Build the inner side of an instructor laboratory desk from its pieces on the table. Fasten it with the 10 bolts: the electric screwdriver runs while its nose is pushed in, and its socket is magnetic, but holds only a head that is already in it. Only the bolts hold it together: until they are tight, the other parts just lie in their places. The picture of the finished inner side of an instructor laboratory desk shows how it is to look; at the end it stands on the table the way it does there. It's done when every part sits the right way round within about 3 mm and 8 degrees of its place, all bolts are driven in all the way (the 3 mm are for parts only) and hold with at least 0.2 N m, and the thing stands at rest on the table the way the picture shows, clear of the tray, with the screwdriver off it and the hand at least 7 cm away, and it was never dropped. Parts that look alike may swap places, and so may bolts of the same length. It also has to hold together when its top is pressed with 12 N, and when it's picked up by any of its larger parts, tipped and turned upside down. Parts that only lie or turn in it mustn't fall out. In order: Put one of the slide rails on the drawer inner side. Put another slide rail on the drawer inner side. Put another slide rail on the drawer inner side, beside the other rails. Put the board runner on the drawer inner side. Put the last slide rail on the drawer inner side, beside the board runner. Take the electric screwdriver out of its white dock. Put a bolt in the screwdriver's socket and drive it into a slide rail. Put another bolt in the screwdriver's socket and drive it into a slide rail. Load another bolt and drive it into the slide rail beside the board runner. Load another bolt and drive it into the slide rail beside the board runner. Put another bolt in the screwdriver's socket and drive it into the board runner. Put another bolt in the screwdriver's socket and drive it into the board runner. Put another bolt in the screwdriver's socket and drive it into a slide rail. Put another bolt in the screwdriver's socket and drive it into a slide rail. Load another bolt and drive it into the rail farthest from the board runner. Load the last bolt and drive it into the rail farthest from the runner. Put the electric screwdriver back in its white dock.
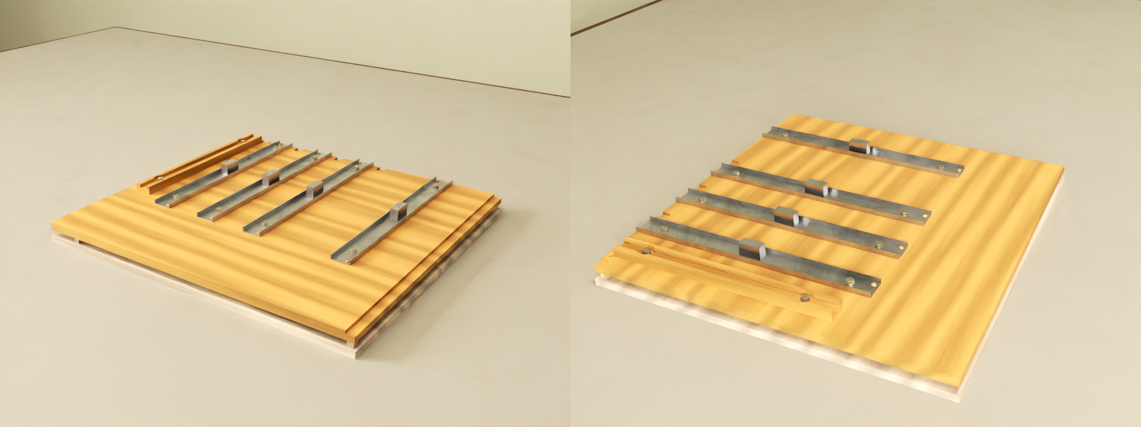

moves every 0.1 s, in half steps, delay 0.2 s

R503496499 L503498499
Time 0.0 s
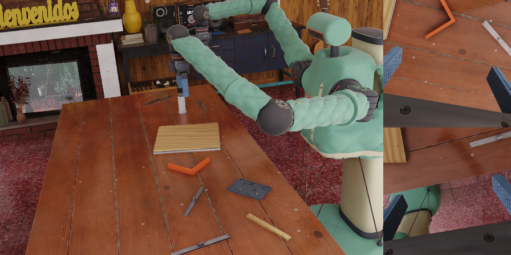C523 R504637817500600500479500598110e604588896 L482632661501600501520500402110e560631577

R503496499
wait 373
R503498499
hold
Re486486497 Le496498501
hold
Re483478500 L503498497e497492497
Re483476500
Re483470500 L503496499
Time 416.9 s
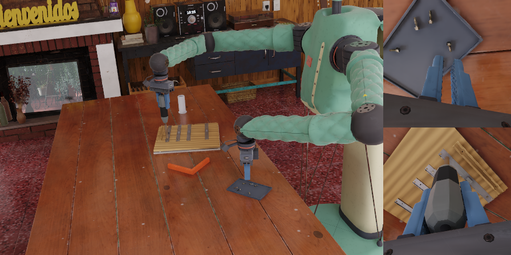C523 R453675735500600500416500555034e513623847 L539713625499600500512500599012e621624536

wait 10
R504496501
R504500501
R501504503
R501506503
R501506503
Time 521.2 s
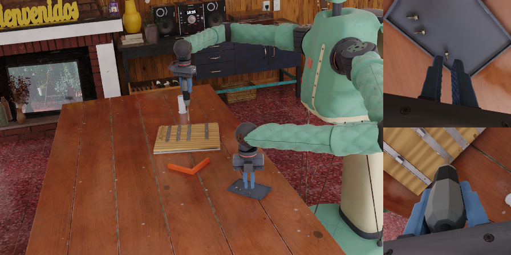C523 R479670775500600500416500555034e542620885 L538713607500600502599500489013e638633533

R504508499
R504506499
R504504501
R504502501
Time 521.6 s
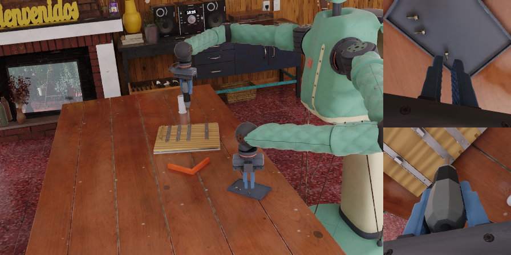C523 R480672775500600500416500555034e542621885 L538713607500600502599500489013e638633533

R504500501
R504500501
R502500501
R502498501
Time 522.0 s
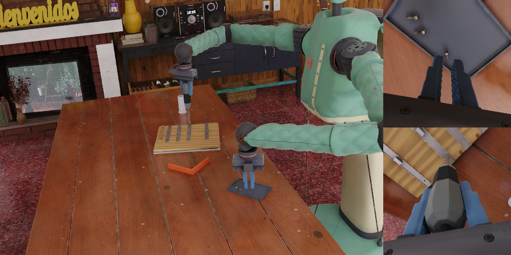C523 R480674775499600500416500555034e543621885 L538713607500600502599500489013e638633533

R502498501
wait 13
R501500503
hold
hold
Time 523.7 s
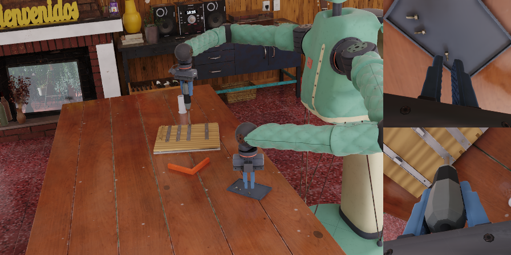C523 R480674775500600500416500555034e543621885 L538713607500600502599500489013e638633533

R499498504
hold
hold
R502498501
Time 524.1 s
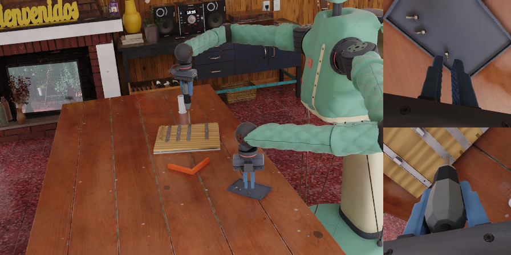C523 R480674775500600499416500555034e543621885 L538713607500600502599500489013e638633533

R504496501
R504496499
hold
hold
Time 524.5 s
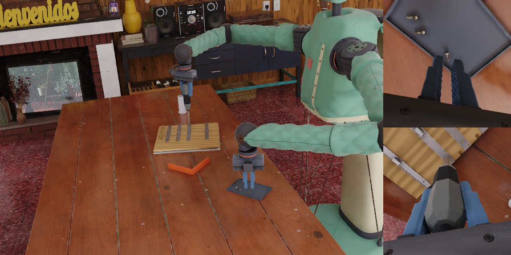C523 R480675775500600499416500555034e543622886 L538713607500600502599500489013e638633533

hold
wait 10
R504498501
R504504501
R502506501
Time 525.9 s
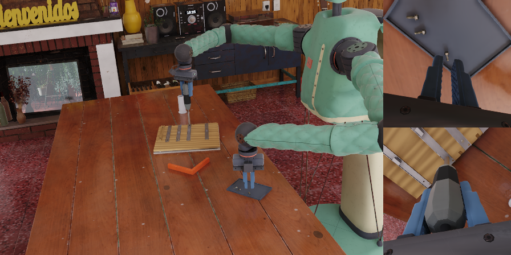C523 R480675775500600500416500555034e543622885 L538713607500600502599500489013e638633533

R502506501
R502506501
hold
hold
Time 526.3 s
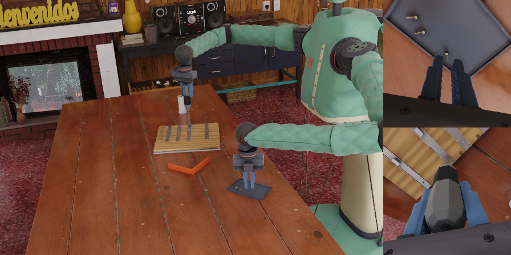C523 R480676775499600500416499555034e543622886 L538713607500600502599500489013e638633533

hold
Re493530491
R502504501
R504506501
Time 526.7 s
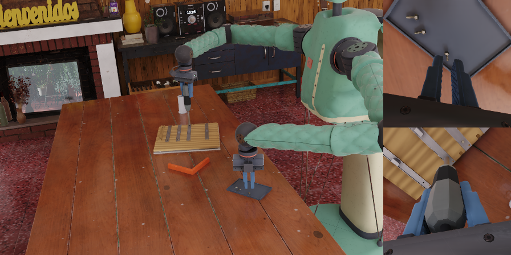C523 R480677775499600500416499555034e543622885 L538713607500600502599500489013e638633533

hold
R502504501
R502504501
hold
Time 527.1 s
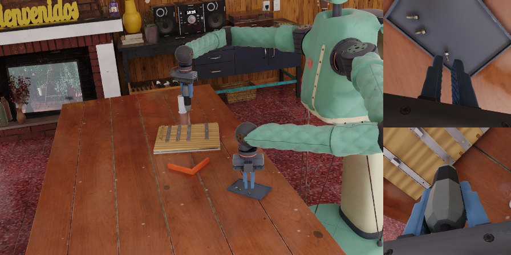C523 R480677775499600500416499555034e543626885 L538713607500600502599500489013e638633533

R502504501
R502506501
hold
hold
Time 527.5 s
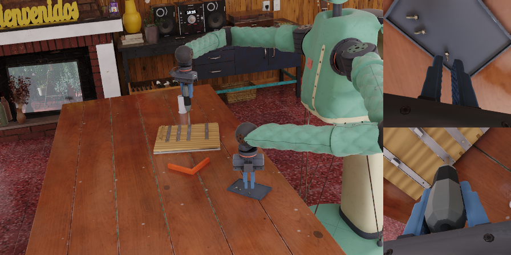C523 R480677775499600500416499555034e543626885 L538713607500600502599500489013e638633533

hold
hold
hold
hold
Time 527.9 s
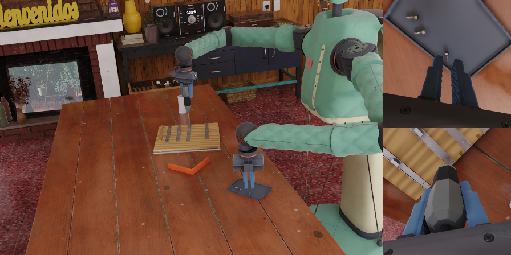C523 R480677775499600500416499555034e543626885 L538713607500600502599500489013e638633533

R504506501
hold
hold
hold
